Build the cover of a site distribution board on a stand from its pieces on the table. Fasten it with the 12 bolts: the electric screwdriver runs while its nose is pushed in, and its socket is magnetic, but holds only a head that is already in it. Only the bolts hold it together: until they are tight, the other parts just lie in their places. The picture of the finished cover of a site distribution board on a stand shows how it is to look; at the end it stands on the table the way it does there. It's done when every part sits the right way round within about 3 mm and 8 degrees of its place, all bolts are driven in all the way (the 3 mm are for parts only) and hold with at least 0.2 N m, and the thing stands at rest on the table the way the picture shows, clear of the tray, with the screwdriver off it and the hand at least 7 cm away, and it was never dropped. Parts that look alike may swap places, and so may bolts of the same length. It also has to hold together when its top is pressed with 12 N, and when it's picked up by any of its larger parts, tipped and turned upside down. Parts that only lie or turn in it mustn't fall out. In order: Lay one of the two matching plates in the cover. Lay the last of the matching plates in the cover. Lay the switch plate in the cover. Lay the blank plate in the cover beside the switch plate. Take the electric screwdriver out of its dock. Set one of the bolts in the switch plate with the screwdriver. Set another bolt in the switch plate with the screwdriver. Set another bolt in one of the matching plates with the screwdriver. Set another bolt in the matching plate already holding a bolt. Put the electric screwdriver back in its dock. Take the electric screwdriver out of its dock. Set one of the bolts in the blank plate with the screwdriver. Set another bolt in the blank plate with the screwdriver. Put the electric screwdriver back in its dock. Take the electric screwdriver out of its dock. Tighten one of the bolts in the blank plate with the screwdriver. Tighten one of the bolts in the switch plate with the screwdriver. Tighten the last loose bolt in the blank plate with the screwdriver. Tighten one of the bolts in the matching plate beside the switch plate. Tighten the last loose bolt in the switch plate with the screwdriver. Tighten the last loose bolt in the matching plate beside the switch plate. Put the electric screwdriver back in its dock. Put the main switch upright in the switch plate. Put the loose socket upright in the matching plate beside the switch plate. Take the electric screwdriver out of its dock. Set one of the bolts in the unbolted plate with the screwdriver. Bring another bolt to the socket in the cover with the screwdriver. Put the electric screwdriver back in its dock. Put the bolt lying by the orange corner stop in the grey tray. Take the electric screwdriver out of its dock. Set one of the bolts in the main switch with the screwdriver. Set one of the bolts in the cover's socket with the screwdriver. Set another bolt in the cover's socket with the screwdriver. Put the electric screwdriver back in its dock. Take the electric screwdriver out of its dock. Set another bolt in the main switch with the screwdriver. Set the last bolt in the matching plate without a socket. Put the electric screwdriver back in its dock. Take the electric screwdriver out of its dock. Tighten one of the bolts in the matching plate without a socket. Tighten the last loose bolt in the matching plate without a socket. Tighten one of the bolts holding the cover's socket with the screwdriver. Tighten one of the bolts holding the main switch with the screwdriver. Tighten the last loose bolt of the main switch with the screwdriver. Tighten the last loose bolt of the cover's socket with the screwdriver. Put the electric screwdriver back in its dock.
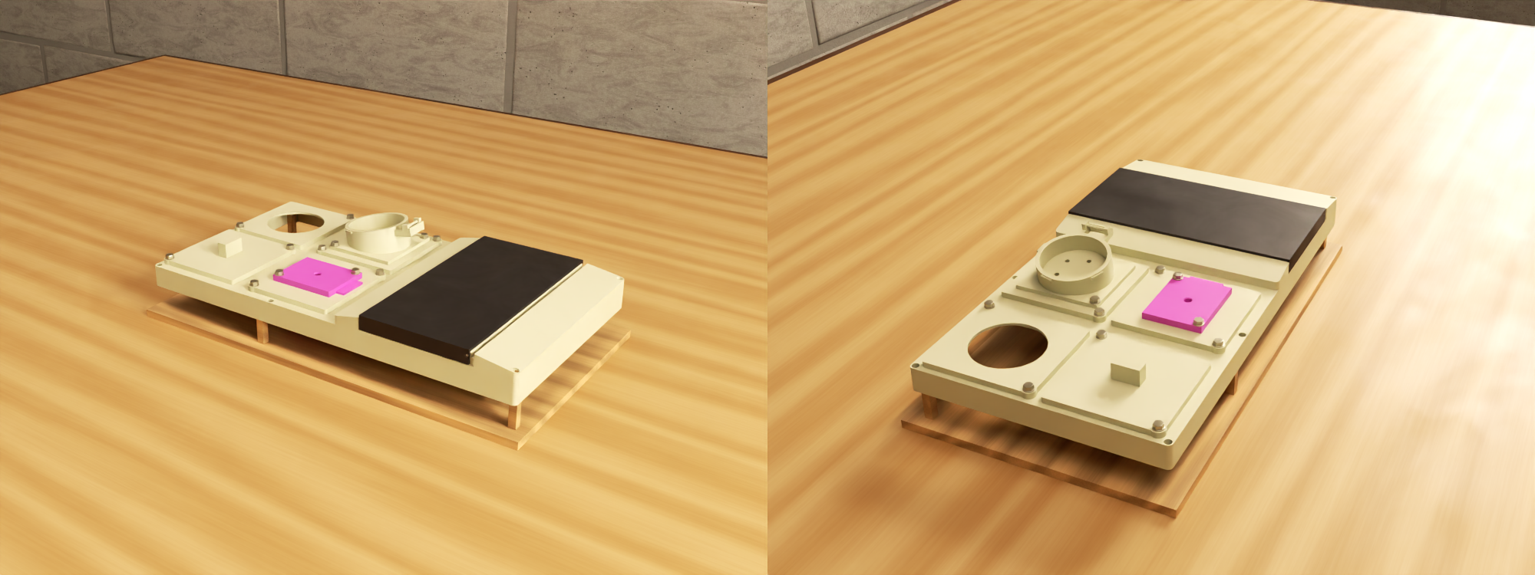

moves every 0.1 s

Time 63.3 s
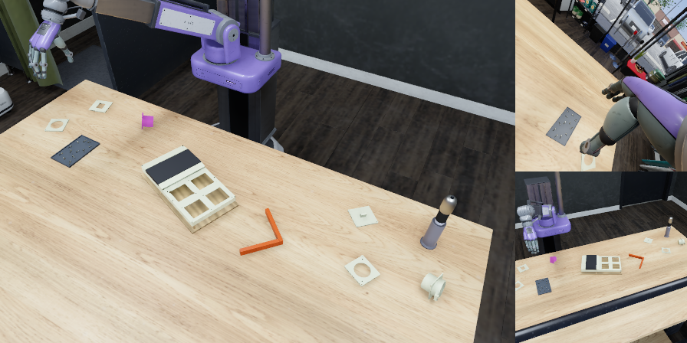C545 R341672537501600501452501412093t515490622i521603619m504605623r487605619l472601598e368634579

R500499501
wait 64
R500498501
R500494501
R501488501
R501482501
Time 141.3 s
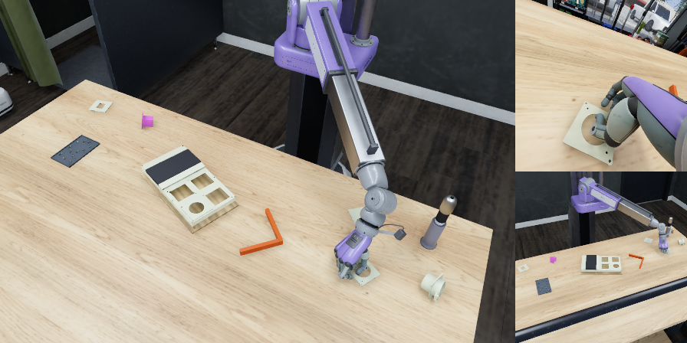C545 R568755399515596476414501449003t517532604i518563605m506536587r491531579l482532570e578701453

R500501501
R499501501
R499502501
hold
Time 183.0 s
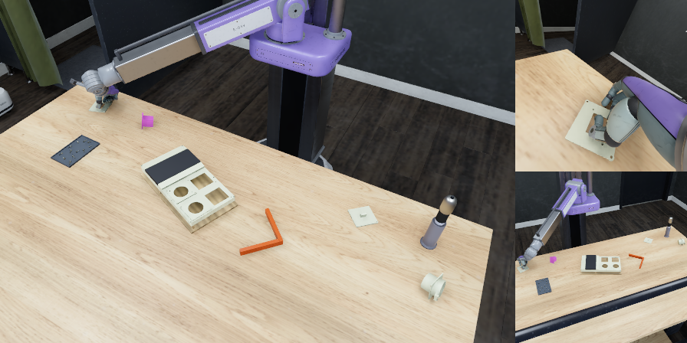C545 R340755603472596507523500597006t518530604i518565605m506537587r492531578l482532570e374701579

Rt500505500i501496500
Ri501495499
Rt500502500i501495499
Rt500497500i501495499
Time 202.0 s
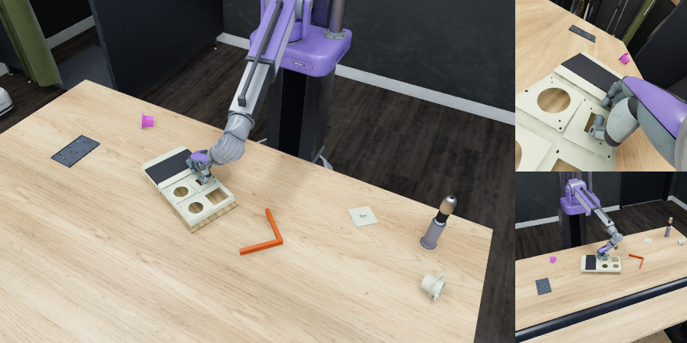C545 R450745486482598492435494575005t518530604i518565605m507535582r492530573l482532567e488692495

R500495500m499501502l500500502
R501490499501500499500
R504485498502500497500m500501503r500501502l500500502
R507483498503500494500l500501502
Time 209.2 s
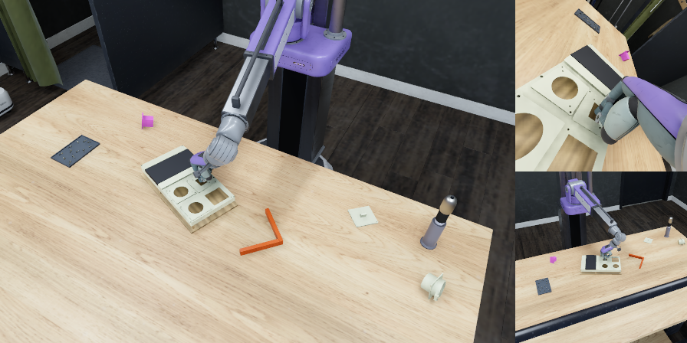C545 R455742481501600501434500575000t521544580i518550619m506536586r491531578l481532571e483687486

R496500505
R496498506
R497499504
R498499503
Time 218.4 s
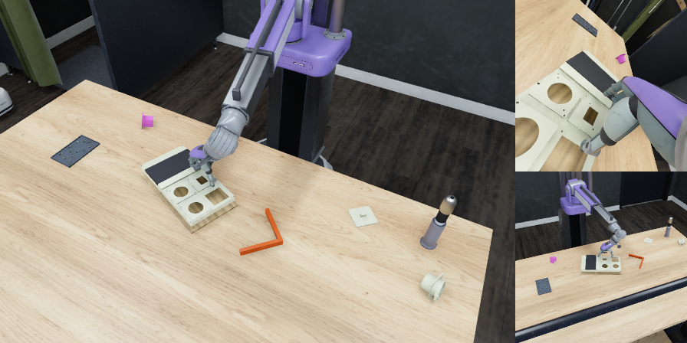C545 R455736482501600501434500575064t515491622i515603619m506536587r491531578l481532571e484681487

Rt500498500
R502496501
R505492500
R511486499
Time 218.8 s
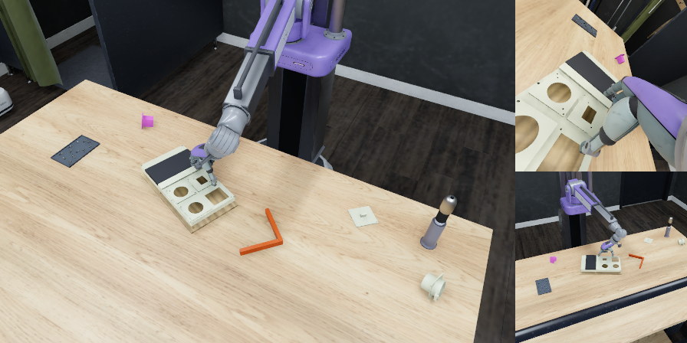C545 R457733481501600501434500575065t515490622i515603619m506536587r491531578l481532571e485680487

R517482498500499500500t500502500i500499500
R527481496500496500500t500504501i500498501
R535482495500493500500t500509502i500493502m500499498r501499498l501500498
R543486494500491499500t500518502i500484504m500498496r501499496l502499496
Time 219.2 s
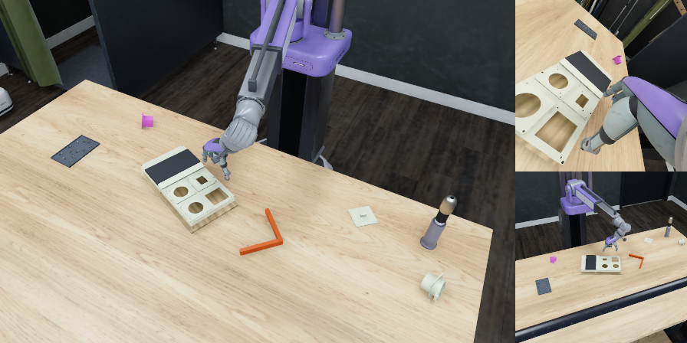C545 R469726479500600501429500570056t515496623i515598620m506536586r491531577l482532569e495674487

R547491492500489499500t501525501i501478503m500498496r500499496
R550496491500487500500t501527498i501475502m500498496r500499496l502499496
R551498491500486500500t501521496i501479500m500499496
R551499491500486499500t500507497i500492500m500500498
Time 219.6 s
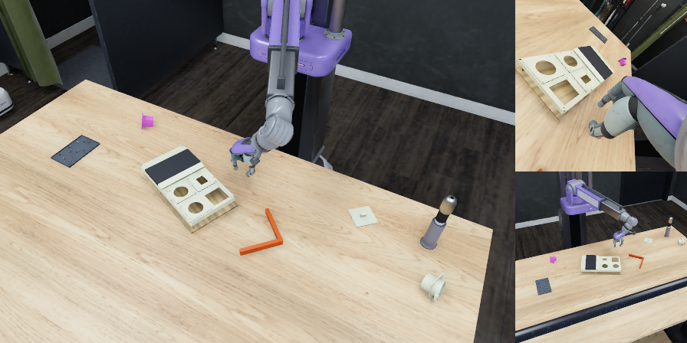C545 R491725475500600501417499555010t516527621i517569623m506534580r492530573l484531565e516672487

R551499491500486499500t499495499i499504500m500501503r500501502l500501502
R550499491500486499500t499483501i499516500m500502506r500501503l499501505
R551499491499485499500t499487501i499508500l499501505
R551499490499486499500t500494501i499506500r500501503l499501502
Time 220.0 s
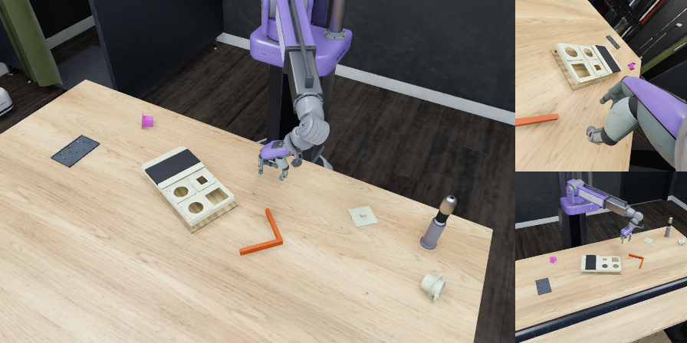C545 R513725471500600501407500536030t515513622i515580623m506536586r492531577l482532569e536672489

R551498490500486499500t500498500i500503500m500501501l500501502
R551498490500486499500i500503500
R552499491500486500500t500502500i500501500
R552499492500486500500t500503500i500497500l500500501
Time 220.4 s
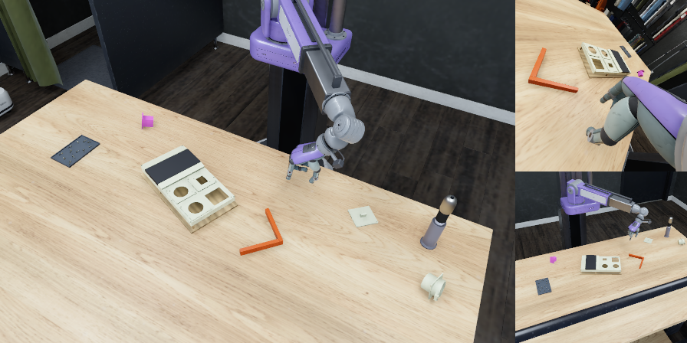C545 R536724466499600502401499516032t515513622i515583623m506536586r492532578l482532570e556672489

R552499492500486499500t500506499i500495500r500499499
R552499491499486499500t501515497i501486500m500499496r500499496l501499497
R552499490499485499500t502522495i502479498m500498496
R550500490500486499500t502525493i502475495m500498496r500499496l501499496
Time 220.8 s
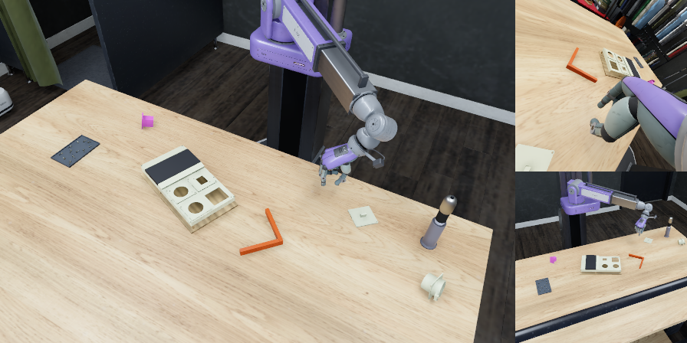C545 R558725462499600501400500495003t517532619i517564622m506535583r492531575l483531567e575672490

R549502490500487499500t501520494i502479494m500498496r500499496l501499496
R546506491500488499500t498488505i498512502m500501503r499501503l500501502
R542511493499490499500i498517504m500502505r499501503l500500504
R534516494499494499500
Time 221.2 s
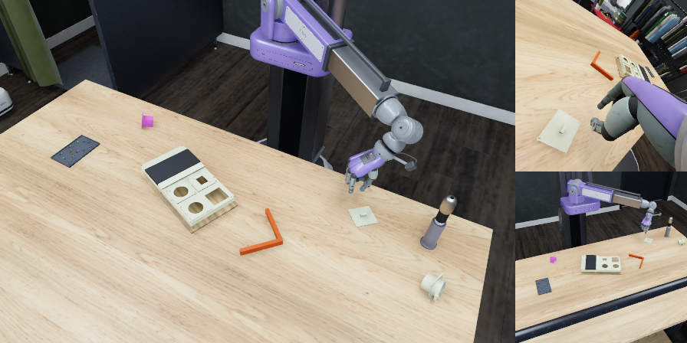C545 R578728458500600501402500479010t515527622i516568623m507536585r491531577l483531568e591674490

R527518496500496499500t500494501r500500501l500501502
R517515497
R510510499l500501501
R504505500l500501502
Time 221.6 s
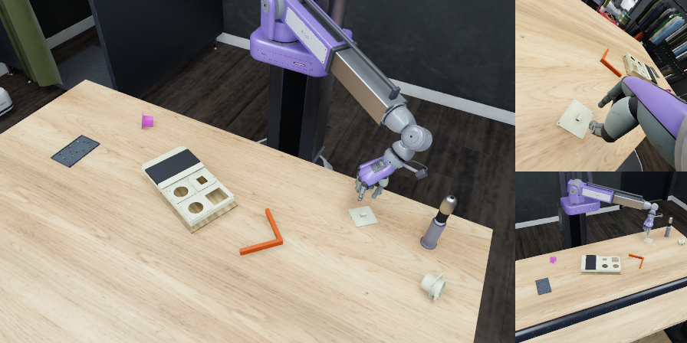C545 R585735457500600502403500477014t515524622i516570623m506536586r491531578l482532569e599680488

hold
R499499501
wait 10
R499502500
R499505499
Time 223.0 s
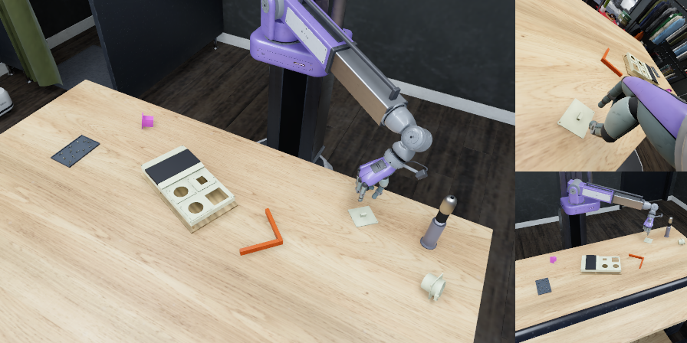C545 R584735457500600502403501477014t515524622i516570623m506536586r491531578l482532570e599681488

R499511497
R499517496
R499521495
R499522494
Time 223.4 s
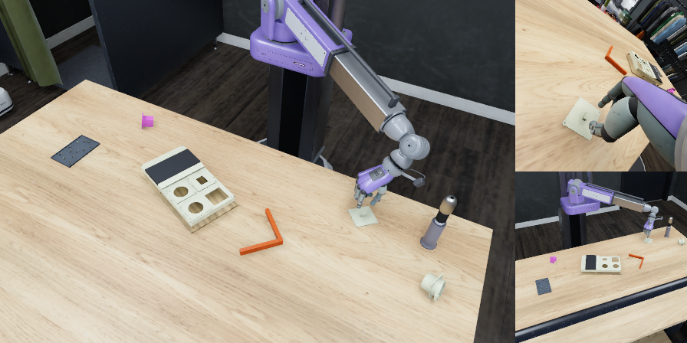C545 R584742455500600502403501477014t515524622i516570623m506536586r491531578l482532570e599687486

R500519496
R500515498
R500510500
R500505501
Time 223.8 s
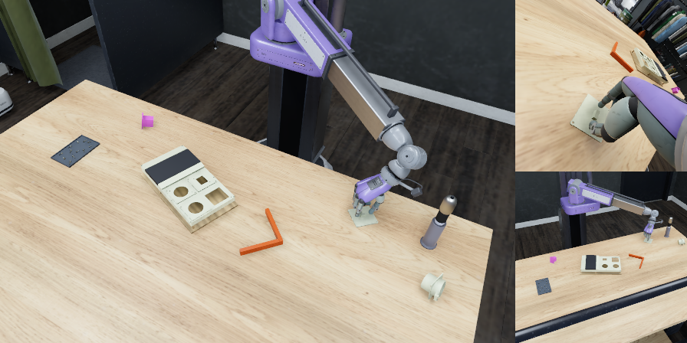C545 R584749453500600502403501477014t515524622i516570623m506536586r491531578l482532570e599693485

R500501501
hold
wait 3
R499500501
R499501500
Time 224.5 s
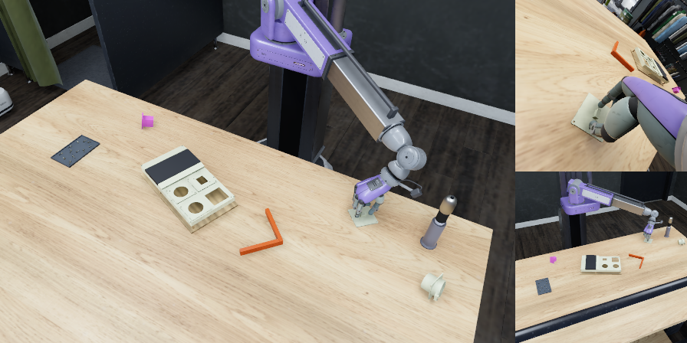C545 R584750453500600501403501477014t515524622i516570623m506536586r491531578l482532570e599694485

R500501500
R500501501
R499501501
R499499500
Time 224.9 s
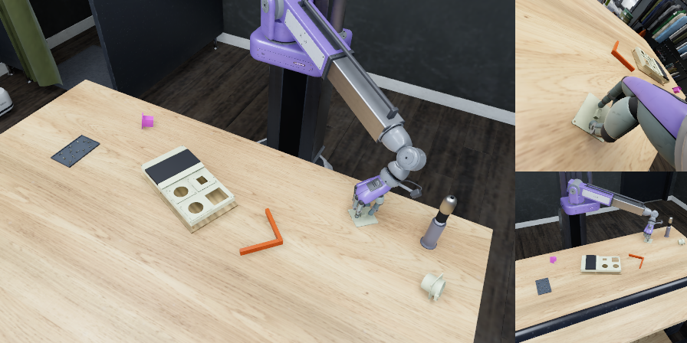C545 R584751453500600501403501477015t515524622i516570623m506536586r491531578l482532570e599694485

hold
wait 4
R499499501t500502500i500497500
Rt500505500i500494499
Ri500494499
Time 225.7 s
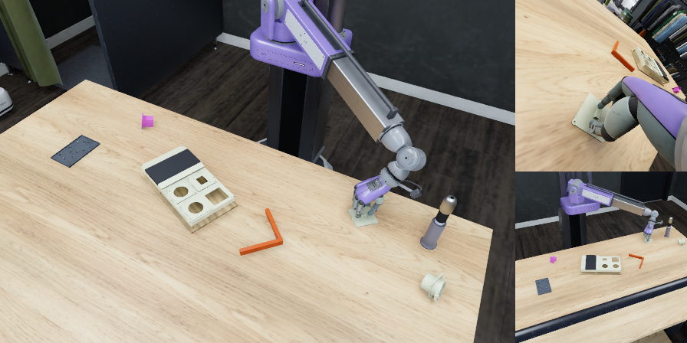C545 R584751453500600501403501477010t515527622i516566623m506536586r491531578l482532570e599694485

Rt500505500
Rt500504500i500501500
Rt500504500
Rt500505500
Rt500505500
Rt500505500
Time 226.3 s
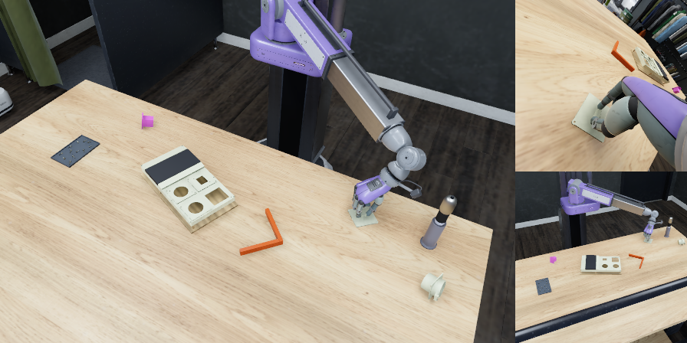C545 R584750453500600501403501477003t515533623i516566622m507536586r491531578l482532570e599694485

Rt500504498i500501500r500500499l501500500
Rt500508497i500496500m500499497r500499496l501499498
Rt501510496i501492499m500498496l501499496
R500498501t501508497i501491498m500498496r500499496l501499496
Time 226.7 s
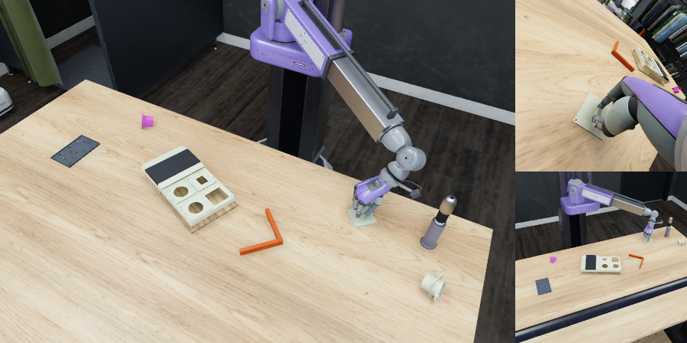C545 R584751453500600501403501477000t515537621i515565623m507535583r491530576l483531567e599694485

R500496501t501510497i502489498m500498496r500499496l501499496
R500493501m500498496r500499496l501500496
R500490502i501490498m500499496r500499496l501500496
R500490502m500499496r500499496l501500496
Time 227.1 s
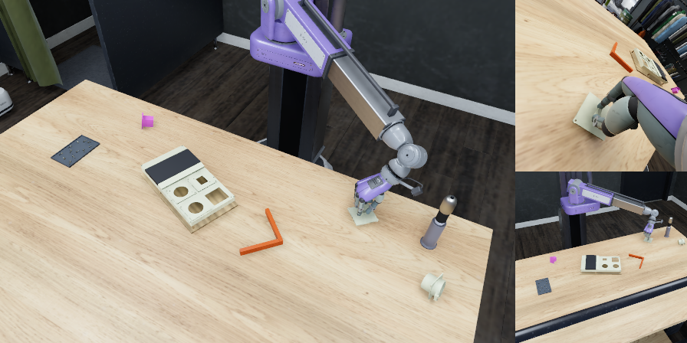C545 R584748454500600501403501477000t515537621i516565623m507533579r491529571l483531562e599692485

R500493501m500499496r500499496l501500496
R499496500m500499496r500499496
Rm500499496r500500496l500500498
Rm500500496r500500496l500500498
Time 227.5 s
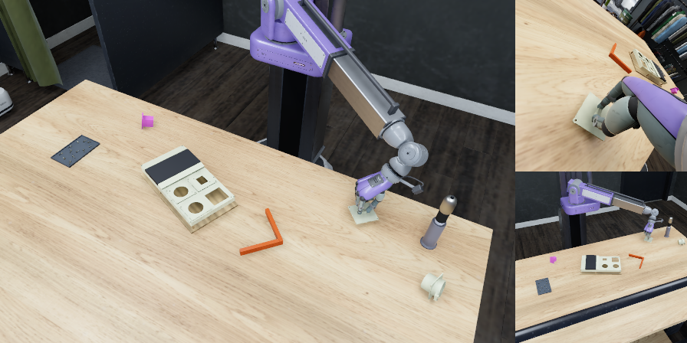C545 R584747453500600501403501477000t515537622i515565623m507532573r492528566l483531557e599691485

hold
Rm500500497r500500497
Rm500500498
Rr500501497
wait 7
R499498501
R497494500
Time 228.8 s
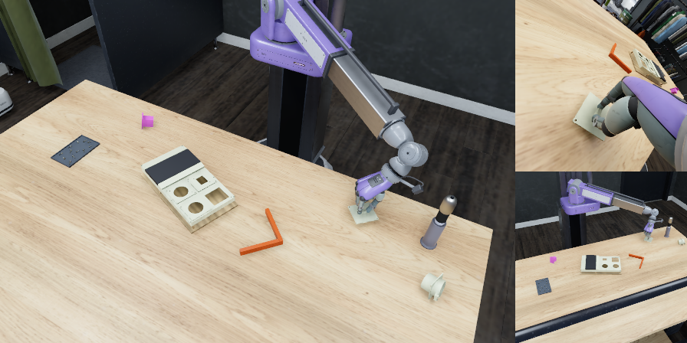C545 R584746453500600501403501477000t515537622i515565623m507532570r492529564l483531556e599691485

R494488500
R491480500
R486473501500499500500
R478470502500498500500
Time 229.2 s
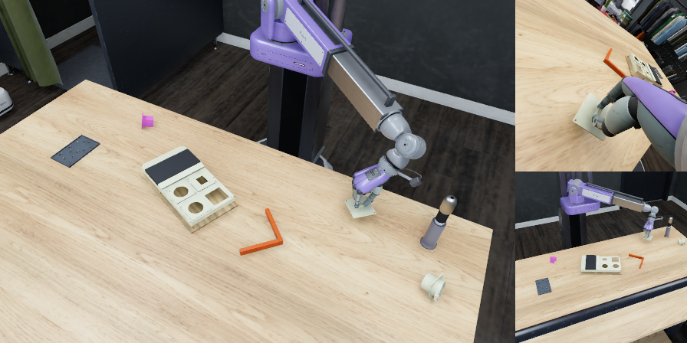C545 R580737453500600502403501476000t515537622i515565623m507532570r492529564l483531556e596684486

R470472503500498500500t501509497
R462478505499497500500
R456486507499495500500
R450493508500494501500
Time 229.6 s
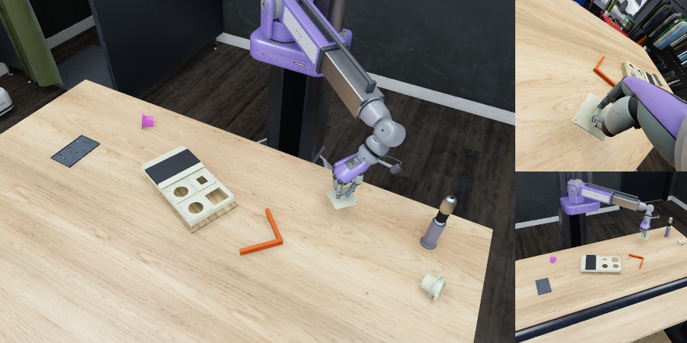C545 R563730455501600501405501470000t515536622i515565622m507532570r492529564l483531556e581676490

R448498507500494501500
R447499507500493500500
R447499506500493500500
R446498507499494501500
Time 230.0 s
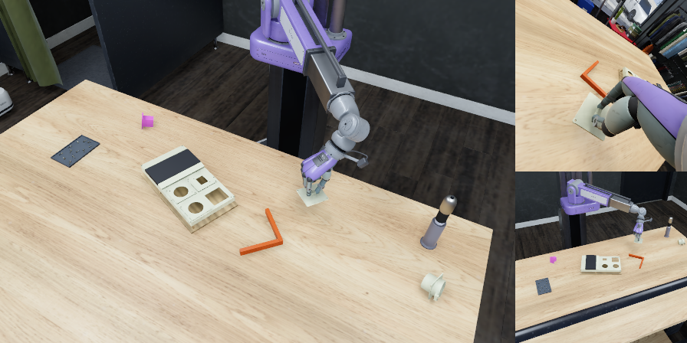C545 R540730458501600502408501461000t515536622i515565622m507532570r492529564l483531556e560675496

R446498507499494501500
R445499507499493501500
R445500506500493500500
R446500506500493500500
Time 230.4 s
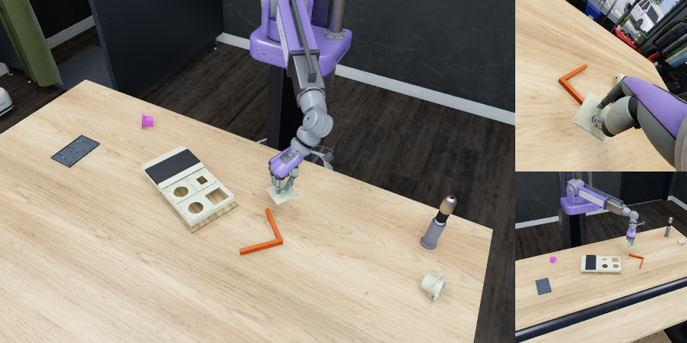C545 R517730460501600501413502451000t515536622i515565622m507532570r492529564l483531556e540675501

R447500506499494501500
R447500507499494501500
R447500508499493500500
R448499507500493500500
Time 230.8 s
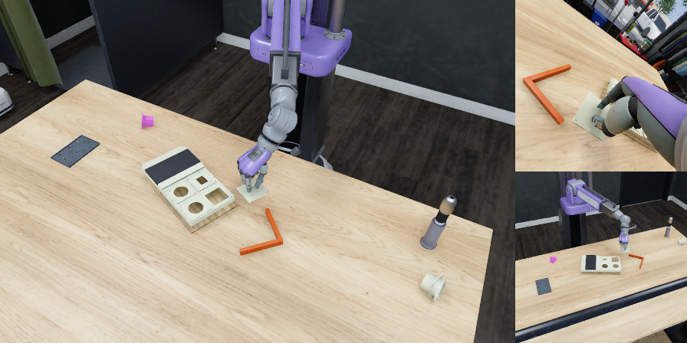C545 R494730463501600501418501443000t515536622i515565622m507532570r492529564l483531556e519676506

R449501506500494501500
R453505505499495501500
R458510505499496500500
R465512505
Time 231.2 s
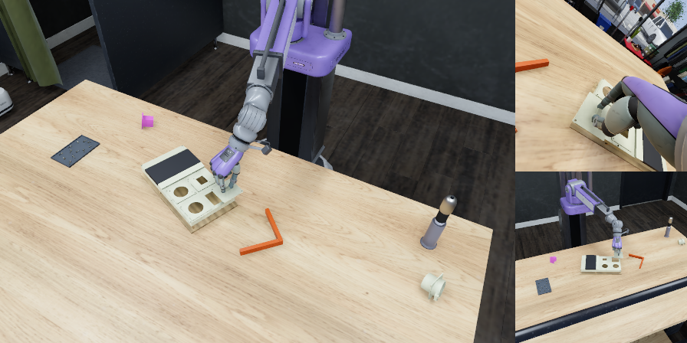C545 R475733465501600501422501437000t515536622i515565622m507532570r492529564l483531556e501678509

R473513505500499501500
R482512504
R491507502
R496503502
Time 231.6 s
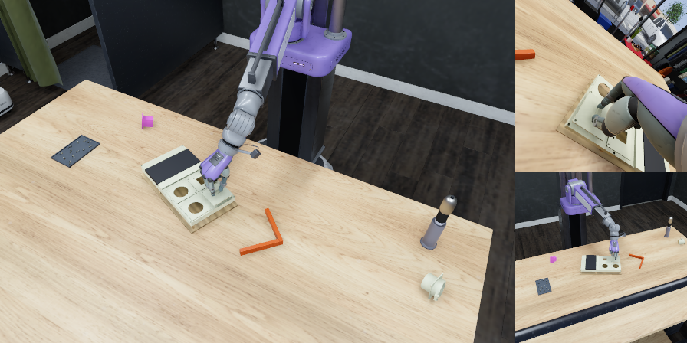C545 R469738466501600501423501436000t515536622i515565622m507532570r492529564l483531556e495682510

hold
hold
hold
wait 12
R499501501
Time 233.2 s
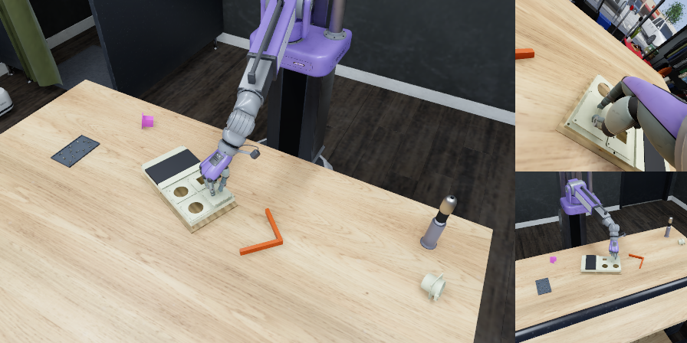C545 R469738466500600501423501436000t515536622i515565622m507532570r492529564l483531556e495682510

R499503501499500500500
R500503501i502490498
R500502501
R499502501
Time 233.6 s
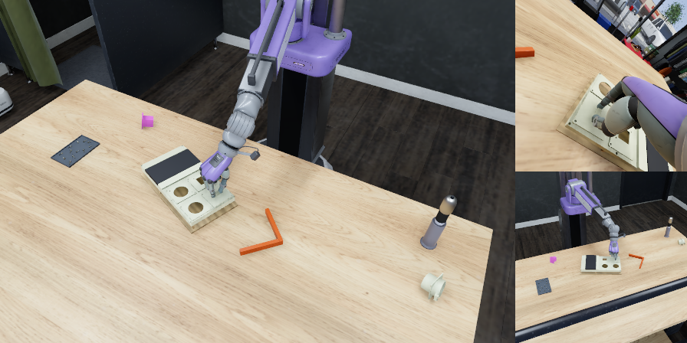C545 R469740466500600500423500436000t515536622i516565623m507532570r492529564l483531556e495684510

R499501501t501509497
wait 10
Rt501508497
hold
hold
R500499501500501499500t502509497i501489498
